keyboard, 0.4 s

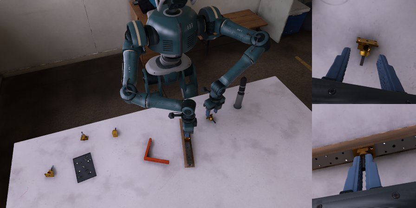R 110 1056 783, -1 100 -1, -2 1 100, 7. L 264 1060 931, -4 100 7, 87 0 49, 46. Base. Camera 1123, -4 72 69, 100 5 0

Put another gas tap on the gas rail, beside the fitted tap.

R> x7 L> a1 f26 s1 k1
